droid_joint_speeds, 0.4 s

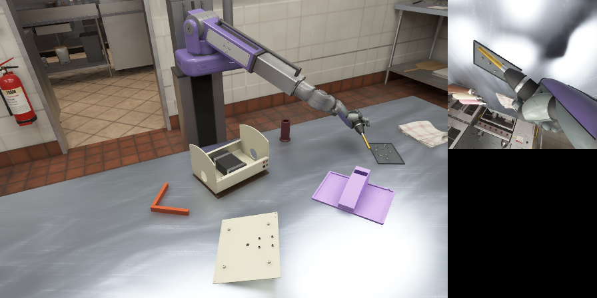R joints -30 68 192 74 -32 101, 704 500 105, 52 84 17, -3 22 -97, 0, tips 36 66 101, 19 32 76, 6 29 74, -8 26 68, -21 28 64. Torso joints 692. Base. Camera 1575 -422 711, -80 26 -53, 34 94 -6

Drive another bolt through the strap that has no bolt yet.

[0.00, 0.00, -0.002, 0.01, 0.00, 0.00, 1.00, 0.000, 0.000, 0.000, 0.000, 0.000, 0.000, 0.000, 0.000, 0.000, 0.000, 0.000, 0.000, 0.000, 0.000, 0.000, 0.000, 0.000, 0.150, -0.005]
